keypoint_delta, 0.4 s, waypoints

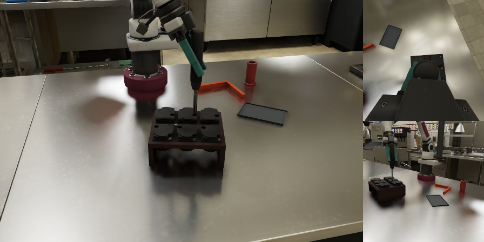R 50 305 777, 48 87 -11, -20 -2 -98, 30. Camera 531, 0 51 86, 100 -1 0

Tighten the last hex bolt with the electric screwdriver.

R517496528495500472507501529
